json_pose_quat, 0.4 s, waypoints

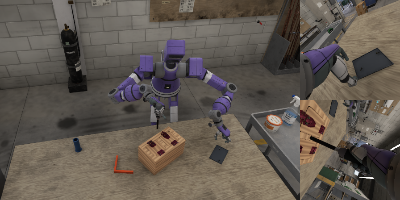R 571 -118 378, 93 -15 -32, 14 99 -7, 0, tips 65 96 78, 21 30 73, 6 27 62, -12 24 57. L 493 381 79, 6 -3 -100, -53 -85 0, 39, tips 15 -7 121, 16 -78 110, 7 -44 74, -10 -40 66. Base. Camera 1588 -211 1386, -76 3 -64, 1 100 3
{"right": {"position": [0.571, -0.118, 0.378], "rotation": [0.578, 0.036, 0.813, -0.068], "gripper": 0.000, "thumb": [0.065, 0.096, 0.078], "index": [0.021, 0.030, 0.073], "middle": [0.006, 0.027, 0.062], "ring": [-0.012, 0.024, 0.057]}, "left": {"position": [0.493, 0.381, 0.079], "rotation": [0.007, 0.961, -0.273, 0.031], "gripper": 0.039, "thumb": [0.015, -0.007, 0.121], "index": [0.016, -0.078, 0.110], "middle": [0.007, -0.044, 0.074], "ring": [-0.010, -0.040, 0.066]}, "base": [0.000, 0.000, 0.000]}

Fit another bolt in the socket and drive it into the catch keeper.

{"right": {"rotation": [0.576, 0.036, 0.814, -0.067], "thumb": [0.065, 0.095, 0.080], "index": [0.021, 0.029, 0.068], "middle": [0.005, 0.029, 0.059], "ring": [-0.012, 0.026, 0.053]}, "left": {"position": [0.489, 0.374, 0.061], "rotation": [0.007, 0.988, -0.137, 0.076], "gripper": 0.015, "thumb": [0.017, -0.025, 0.107], "index": [0.017, -0.065, 0.108], "middle": [0.006, -0.044, 0.074], "ring": [-0.010, -0.039, 0.065]}}
